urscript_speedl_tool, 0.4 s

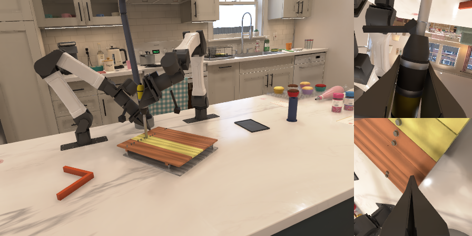R -149 359 1013, 66 75 -2, -75 66 0, 0. L -154 234 933, -92 38 -5, 5 -1 -100, 32. Camera 412, -2 30 95, 100 7 0

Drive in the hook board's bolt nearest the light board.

speedl(in_tool([0.000, 0.000, 0.000, 0.00, 0.00, 0.00]), a=5) # right
rq_move(255) # right
speedl(in_tool([-0.025, 0.009, -0.002, 0.00, -0.05, 0.07]), a=5) # left
rq_move(181) # left
